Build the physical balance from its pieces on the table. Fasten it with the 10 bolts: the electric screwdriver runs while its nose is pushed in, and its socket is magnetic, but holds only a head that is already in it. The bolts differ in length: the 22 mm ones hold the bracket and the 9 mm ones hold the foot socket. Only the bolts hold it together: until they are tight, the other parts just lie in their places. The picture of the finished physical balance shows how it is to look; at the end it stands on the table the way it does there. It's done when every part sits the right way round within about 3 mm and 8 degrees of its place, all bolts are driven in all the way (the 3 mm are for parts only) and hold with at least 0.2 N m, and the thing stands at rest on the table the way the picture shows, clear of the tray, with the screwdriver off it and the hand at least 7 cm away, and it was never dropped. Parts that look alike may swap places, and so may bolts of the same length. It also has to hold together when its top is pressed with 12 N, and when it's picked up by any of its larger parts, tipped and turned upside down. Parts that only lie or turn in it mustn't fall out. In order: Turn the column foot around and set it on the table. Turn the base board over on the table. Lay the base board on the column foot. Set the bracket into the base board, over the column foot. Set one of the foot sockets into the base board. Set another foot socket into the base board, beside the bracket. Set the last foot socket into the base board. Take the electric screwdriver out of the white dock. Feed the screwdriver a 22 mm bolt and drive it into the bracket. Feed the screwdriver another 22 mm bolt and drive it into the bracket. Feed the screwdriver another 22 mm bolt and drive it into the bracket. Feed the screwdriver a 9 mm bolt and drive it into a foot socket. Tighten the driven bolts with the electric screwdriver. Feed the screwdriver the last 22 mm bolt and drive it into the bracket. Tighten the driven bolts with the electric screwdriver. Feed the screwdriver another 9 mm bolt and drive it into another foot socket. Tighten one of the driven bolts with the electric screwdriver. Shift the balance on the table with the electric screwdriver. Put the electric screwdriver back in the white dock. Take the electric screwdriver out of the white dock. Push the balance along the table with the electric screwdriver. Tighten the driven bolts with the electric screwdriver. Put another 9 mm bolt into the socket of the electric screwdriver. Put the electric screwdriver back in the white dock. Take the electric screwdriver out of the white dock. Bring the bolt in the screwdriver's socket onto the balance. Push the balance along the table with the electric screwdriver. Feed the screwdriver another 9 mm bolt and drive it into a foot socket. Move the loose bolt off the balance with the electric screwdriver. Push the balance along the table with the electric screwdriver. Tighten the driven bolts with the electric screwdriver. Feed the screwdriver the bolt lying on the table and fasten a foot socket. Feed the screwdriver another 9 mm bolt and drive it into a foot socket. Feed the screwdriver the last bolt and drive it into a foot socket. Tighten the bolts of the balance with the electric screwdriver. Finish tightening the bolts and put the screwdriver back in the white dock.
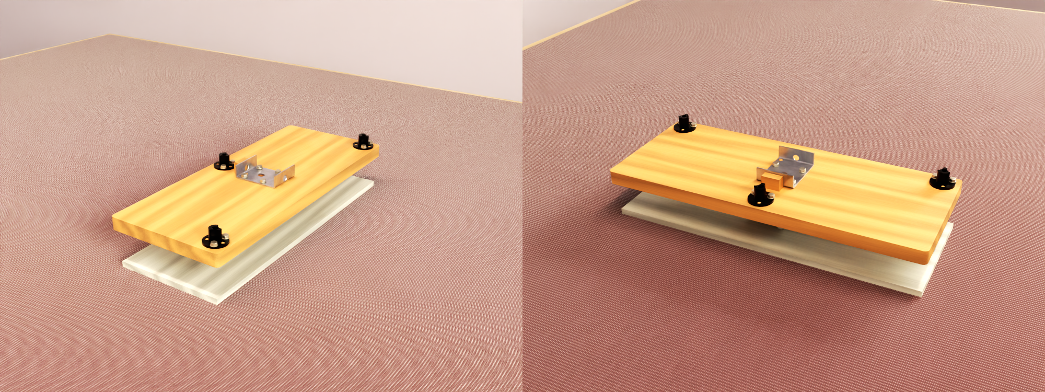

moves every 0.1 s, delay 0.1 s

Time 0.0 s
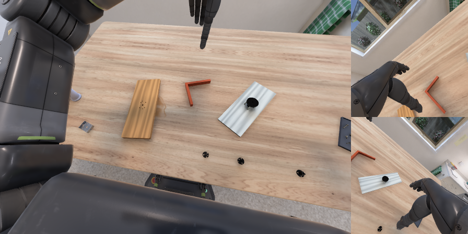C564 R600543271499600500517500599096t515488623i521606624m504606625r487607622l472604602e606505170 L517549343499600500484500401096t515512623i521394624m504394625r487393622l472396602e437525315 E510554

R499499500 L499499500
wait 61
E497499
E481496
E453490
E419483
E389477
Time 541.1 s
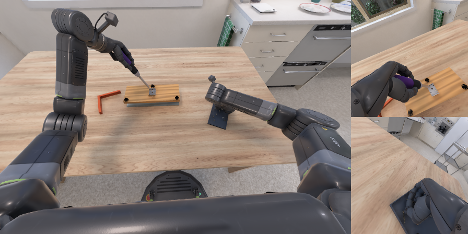C557 R568640351499599517599499513000t518539606i519552608m506544569r490540561l479540555e605585293 L449586373534594493504491400022t521473624i525435626m506436625r490457556l478458551e413590295 E497553

hold
Rr500501499
Rr500501499
hold
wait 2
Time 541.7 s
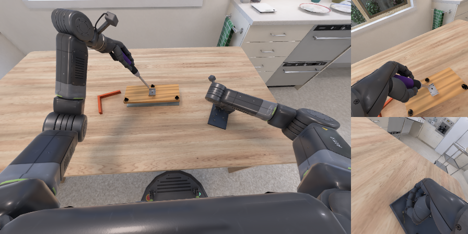C557 R568640351499599517599499513000t518539606i519552608m506544567r490542559l479540554e605585293 L449586373534594493504491400022t521473624i525435626m506436625r490457556l478458551e413590295 E497553

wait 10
Ri501497498
hold
hold
hold
hold
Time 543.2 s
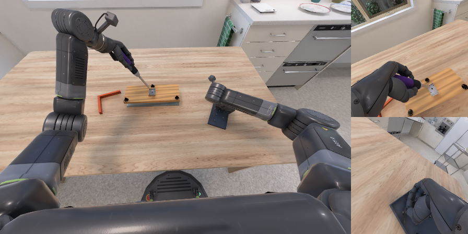C557 R568640351499599517599499513000t518539606i520552608m506544567r490542559l479540554e605585293 L449586373534594493504491400022t521473624i525435626m506436625r490457556l478458551e413590295 E497553

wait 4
Rt501502499
R500497499
R500495498500498500500
R502495496500493500500
R505496495501488500500
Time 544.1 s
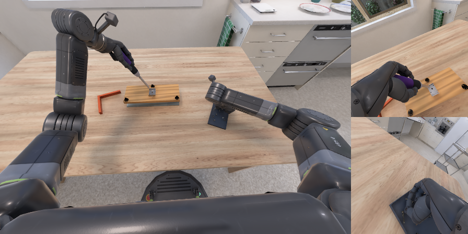C557 R568639351498599517599499515000t518539606i520552608m506544567r490542559l479540554e606584292 L449586373534594493504491400022t521473624i525435626m506436625r490457556l478458551e413590295 E497553

R507499493501482500500
R508500493501479500500
R507502494500482500500
R504502496500487500500
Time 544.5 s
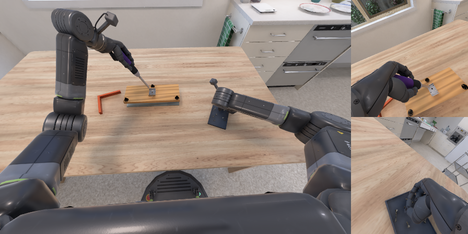C557 R570639349495598517593499536000t518539606i520552608m506544567r490542559l479540554e612582287 L449586373534594493504491400022t521473624i525435626m506436625r490457556l478458551e413590295 E497553

R501503498500493500500
R500503499i500498499
R500503499t500501500i500499500
Rt500499500i500501500
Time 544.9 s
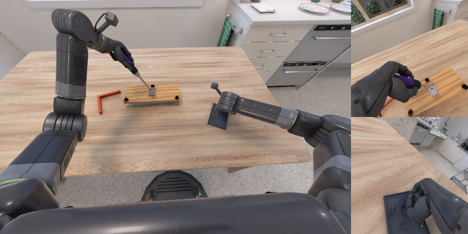C557 R571641348493598516588499547000t518539606i520552608m506544567r490542559l479540554e615581284 L449586373534594493504491400022t521473624i525435626m506436625r490457556l478458551e413590295 E497553

Rt500498500i500502500
Rt500497500i500503500 Lt500477492
Ri500505500m500500503r500500502l500500502
Ri499504500m500500505l500498503
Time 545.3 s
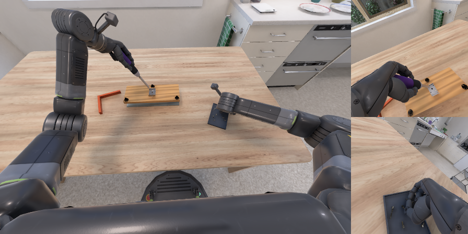C557 R571642348493598516589499546000t518537606i520554608m506544567r490542559l479540554e615581284 L449586373534594493504491400022t521472624i525435626m506436625r490457556l478458551e413590295 E497553

Rm500500505
Rt500498500i499503500m500500504r500500502l501499503
R500497499
R500494500r500500502
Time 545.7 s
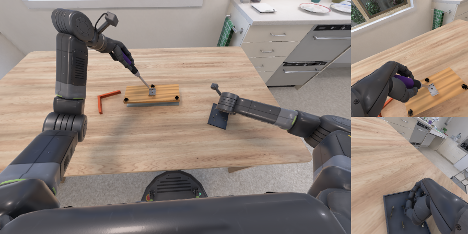C557 R571642348493598516589499546000t518536606i519558608m506543572r490542562l479538557e615581284 L449586373534594493504491400022t521472624i525435626m506436625r490457556l478458551e413590295 E497553

R500487500m500500501r500500502l500500501e501493503
R499482499 Lm500510496
R500482499l500500501
R500486499r500499501
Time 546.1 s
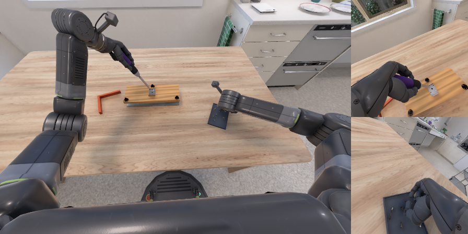C557 R571637348493598516589499546002t518534606i518560608m506543574r490542564l479538559e616579285 L449586373534594493504491400022t521472624i525435626m505436625r490457556l478458551e413590295 E497553

Rl500501501
R499496500r500499501
Rr500499501
hold
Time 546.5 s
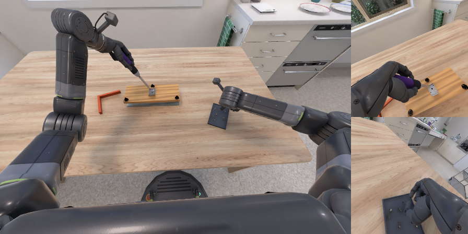C557 R571634348493598516589499546003t518534606i518560608m506543574r490541565l479539560e616578285 L449586373534594493504491400022t521472624i525435626m505436625r490457556l478458551e413590295 E497553

hold
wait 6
R500498499501498500500
R500498499501494500500
R501497499500489500500
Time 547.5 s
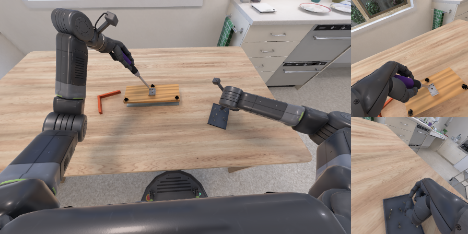C557 R571634348493598517588498548003t518534606i518560608m506543574r490540566l479539560e617578285 L449586373534594493504491400022t521472624i525435626m505436625r490457556l478458551e413590295 E497553

R500497499500483500500
R500497500499477501500
R500497500498473501500
R500497500497471502500e517483482
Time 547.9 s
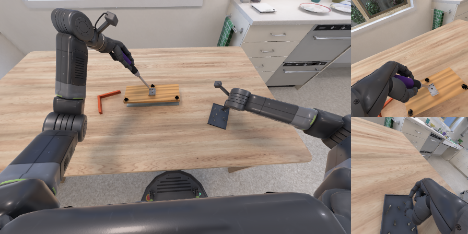C557 R571633349488598513572500569003t518534606i518560608m506543574r490540566l479539560e621575280 L449586373534594493504491400022t521472624i525435626m505436625r490457556l478458551e413590295 E497553

R500497501497470503500 Lt499477493
R500497501495470503500
R499496502494470503500
R499496502493470503500
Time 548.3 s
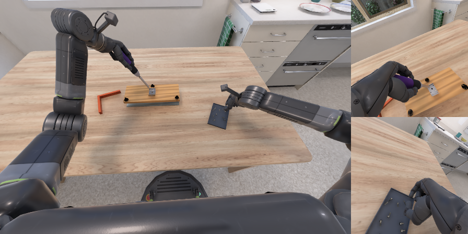C557 R570632349481598498533508594003t518534606i518560608m506543574r490540566l479539560e628568272 L449586373534594493504491400022t521472624i525435626m505436625r490457556l478458551e413590295 E497553

R499496502492470502500
R499496502492470501500
R497496502492470501500
R497497502493470500500
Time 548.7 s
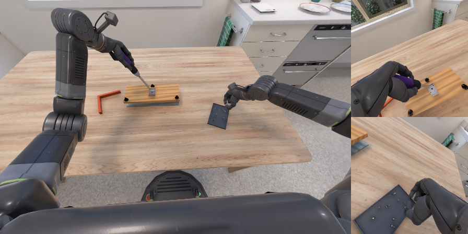C557 R570632349483597482497518598003t518534606i518560608m506543574r490540566l479539560e628566272 L449586373533594493504491400022t521472624i525435626m505436625r490457556l478458551e413590295 E497553

R497497501494469499500
R497497501495469499500e490499516
R497497500496469499500 Lt499477492
R497497500498469499500
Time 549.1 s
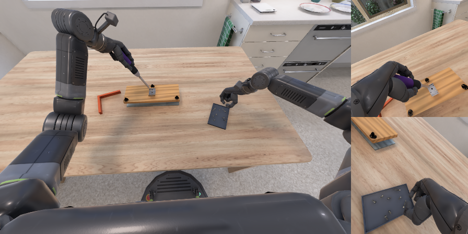C557 R569631350494595469457526587003t518534606i518560608m506543574r490540566l479539560e625566278 L449586373533594493504491400022t521472624i525435626m505436625r490457556l478458551e413590295 E497553

R497499499500469500500
R498499499502469502500
R498499498503469504500
R498500498504470506500
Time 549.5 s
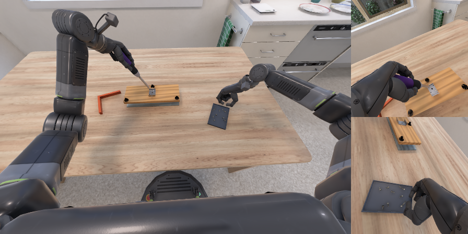C558 R570629352507595470421523557003t518534606i518560608m506543574r490540566l479539560e622566286 L450584375533594493504491400022t520472624i525435626m505436625r490457556l478458551e414587297 E497553

R498500499504470507500
R498501499504470508500
R499501499503470508500e488505513
R499501499502470509500t500503499i500497499m500500498r500500498l500500498
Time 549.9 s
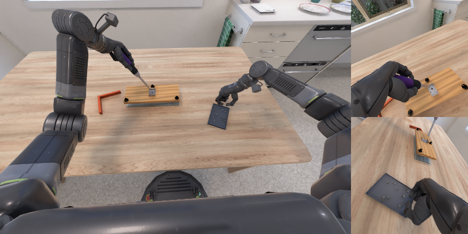C558 R570629352507597478404513526003t518534606i518560608m506543574r490540566l479539560e619568288 L450584375533594493504491400022t520472624i525435626m505436625r490457556l478458551e414587297 E497553

R500500500501470509500m500500497r500500497l500500497
R499500500500470508500t499500500i500500501m500500501r500500501l500499500
R499500500500469506500i500501501l500500501
R498499499500469504500r500500502l500500502
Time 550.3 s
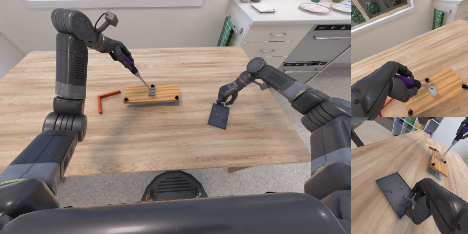C557 R568632350504598482402500479001t517535606i518559608m506543574r490540566l479539559e609573295 L449586373533594493504491400022t520472624i525435626m505436625r490457556l478458551e413590295 E497553

R498499499500471503500t500499501
R498499499499475501500
R499499499499480500500
R499499499500486500500
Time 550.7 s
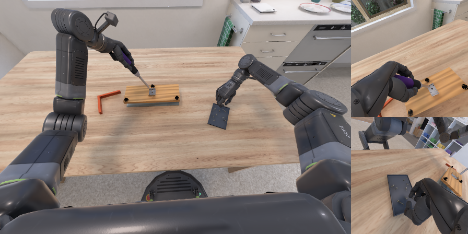C557 R568632350507598483416497446002t517534607i518559608m506543574r490540566l478539560e600574302 L449586372534594493504491400022t520472624i525435626m505436625r490457556l478458551e413590295 E497553

R499498499500491500500
R499499499500495500500
hold
hold
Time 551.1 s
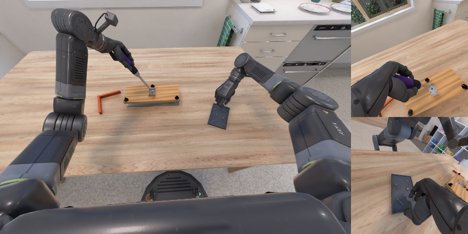C557 R568632350508598484421497439002t517534607i518559608m506543574r490540566l478539560e597573303 L449586372534594493504491400022t520472624i525435626m505436625r490457556l478458551e413590295 E497553

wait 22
Lt500477492
hold
hold
hold
hold
hold
hold
hold
hold
hold
hold
hold
hold
hold
hold
R501501497
R502503495501500499500e504498498
R505507492
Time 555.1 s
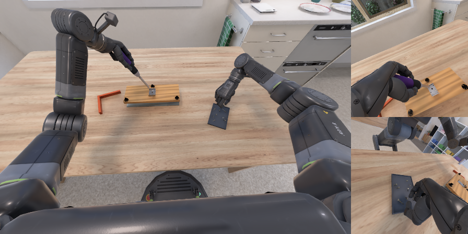C557 R568633350508598484421497439002t517534607i518559608m506543574r490540566l478539560e597574303 L449586372534594493504491400022t521472624i525435626m505436625r490457556l478458551e413590295 E497553

R508510491501501500500
R507514491
R505513493 Lt499477492
R502510496
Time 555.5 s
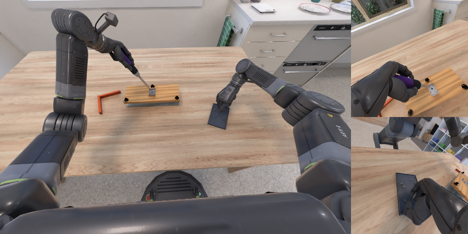C557 R571638347509598485420498440002t517534607i518559608m506543574r490540566l478539560e601575300 L449586372534594493504491400022t521472624i525435626m505436625r490457556l478458551e413590295 E497553

R501506498
hold
hold
hold
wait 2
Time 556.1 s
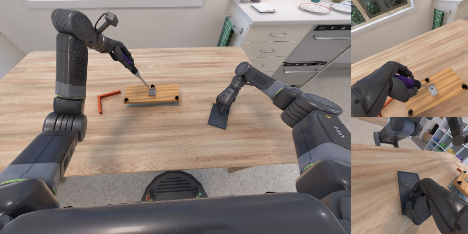C557 R571641347509598485420498440002t517534607i518559608m506543574r490540566l478539560e601576300 L449586372534594493504491400022t521472624i525435626m505436625r490457556l478458551e413590295 E497553

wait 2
R500499498
R500500498
R500501498
R499502499
R499502499
R499501499
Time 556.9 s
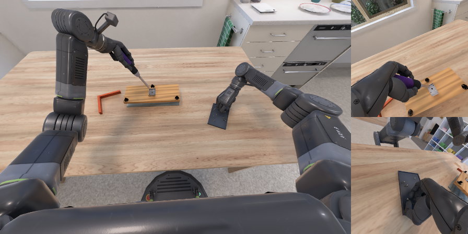C557 R571641347509598485420498440002t517534607i518559608m506543574r490540566l478539560e601577300 L449586372534594493504491400022t521472624i525435626m505436625r490457556l478458551e413590295 E497553

R500501499
hold
R500499499
hold
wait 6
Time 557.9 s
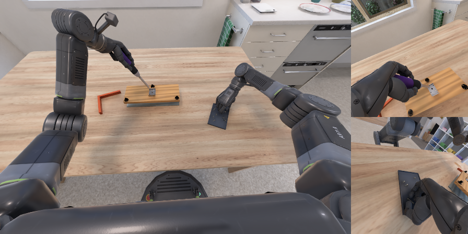C557 R571642347509598485420498440001t518535606i518559608m506543574r490540566l478539560e600577300 L449586373534594493504491400022t521472624i525435626m505436625r490457556l478458551e413590295 E497553

R499500498i500499500
R499501498t500504500i500495500
hold
Ri501495500
Rt500502500i501496499
hold
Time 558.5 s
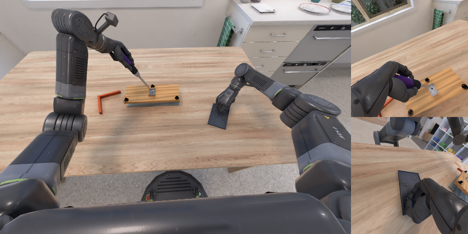C557 R571642347509598485420498440000t518538606i519554608m506543574r490540566l478539560e601577300 L449586373534594493504491400022t521472624i525435626m505436625r490457556l478458551e413590295 E497553

Rt500498500i499500500
Rt500500499i500498499m500500499r500500499l500500499
Rt500501499m500500497r500500497l501500497
R500498499
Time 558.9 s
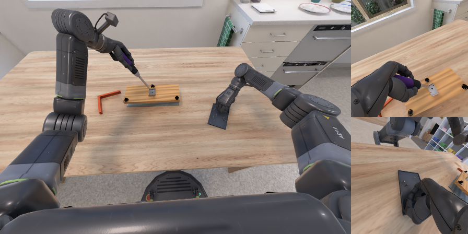C557 R571642347509598485420498440000t518538605i519552607m506543574r490540566l478539559e601577300 L449586373534594493504491400022t521472624i525435626m505436625r490457556l478458551e413590295 E497553

R500495499t500502500m500500497r500500497l501500497
R500492499m500500497r500500497
R500490499i500498499m500500497l500500498
R500491499m500500497r500501498l500501498
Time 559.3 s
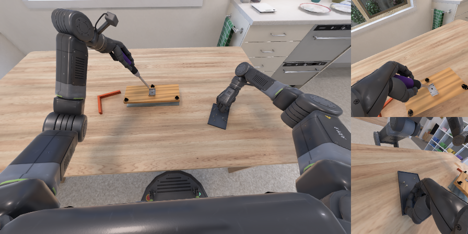C557 R571640346509598485420498440000t518539605i519552607m507544570r491540562l479539556e601576300 L449586372534594493504491400022t521472624i525435626m505436625r490457556l478458551e413590295 E497553

R500493499t500502499m500500497
Rr499501499
Rr499501499
hold
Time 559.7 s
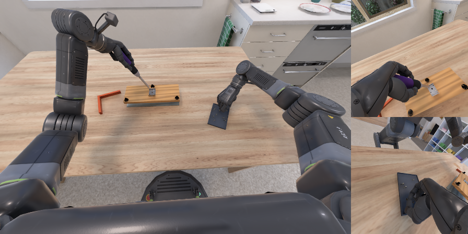C557 R571639347509598485420498440000t518539605i519552607m507544566r490541560l479540554e602576299 L449586373534594493504491400022t521472624i525435626m505436625r490457556l478458551e413590295 E497553

Rm500501500r500501499
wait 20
Le496497500
Le486491498
Le477484496
Le473480495
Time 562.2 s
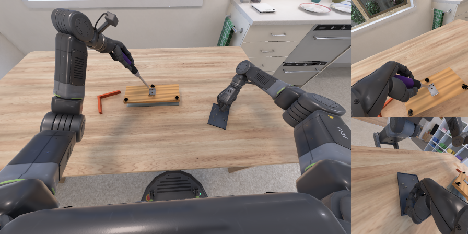C557 R571639347509598485420498440000t518539605i519552607m507544566r490542559l479540554e602576299 L449586372533594493504491400022t521472624i525435626m505436625r490457556l478458551e411588295 E497553

Le474478495
Le476477495
Le479475495
Le481475495
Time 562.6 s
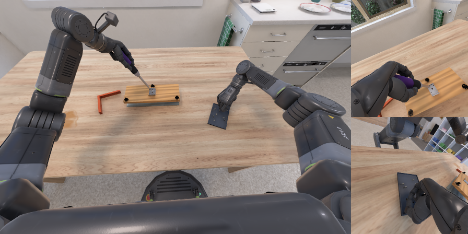C557 R571638346509598485420498440000t518539605i519552607m507544566r490542559l479540554e602575299 L449586372533594493504491400022t521472624i525435626m505436625r490457556l478458551e398577292 E497553

Le486480496
Ri500497499
hold
hold
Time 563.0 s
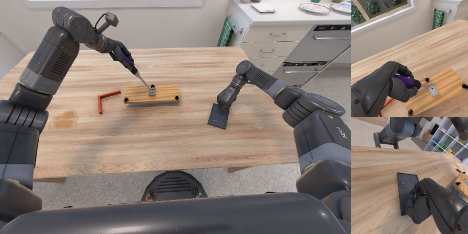C557 R571639347509598485420498440000t518539605i519552608m507544566r490542559l479540554e602576300 L449586373533594493504491400022t520472624i525435626m505436625r490457556l478458551e394572291 E497553

hold
hold
hold
hold
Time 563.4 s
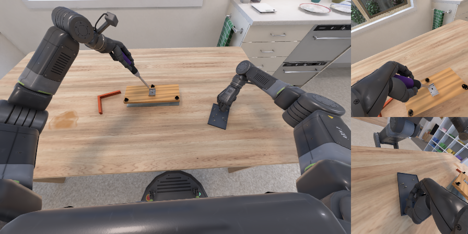C557 R571639347509598485420498440000t518539606i519551608m507544566r490542559l479540554e602576300 L449586373534594493504491400022t520472624i525435626m505436625r490457556l478458551e394573291 E497553

hold
R499498499500501499500 L501498497500500499500
R497499499500504500500 L503499495500500498500t500477492
R493499498500508500500 L506500490499499496500
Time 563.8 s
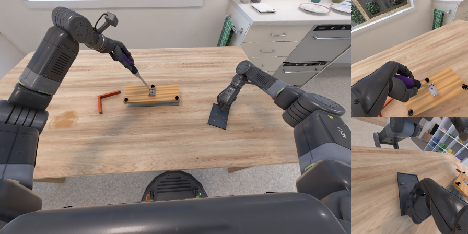C557 R571638347509598485420498440000t518539606i519551608m507544566r490542559l479540554e602576299 L449586372534594493504491400022t520472624i525435626m505436625r490457556l478458551e394573291 E497553

R489498496500512501500 L509501486498498494500
R485498496501517501500 L514502480497498491500
R480498495501522500500 L518503474496498489500
R477498495501525499500 L520506470496497487500
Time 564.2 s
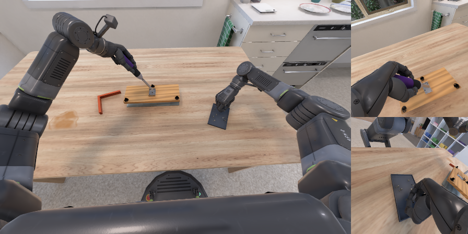C557 R567638346506598484412498453000t518539606i519551608m507544566r490542559l479540554e605577297 L453587367542591492506489401022t521472624i525435626m505436625r490457556l478458551e393576288 E497553

R475497495500526497500 L519511469495497485500e489518481
R473497495500527496500e514497488 L516519468494497483500
R472496494500527494500 L512525469494496482500
R474495494499527494500 L509530470494496481500
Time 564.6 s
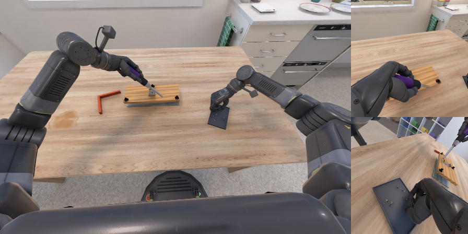C557 R557638344504598482401502487000t518539606i519551608m507544566r490542559l479540554e611577291 L461592355559580488507481402022t521472624i525435626m505436625r490457556l478458551e389583281 E497553

R475496494497527493500 L508536470494496480500
R475497494496526494500 L506538472494496481500
R475497495496526495500 L506536476496497482500
R475497496496527497500 L506532481498498485500
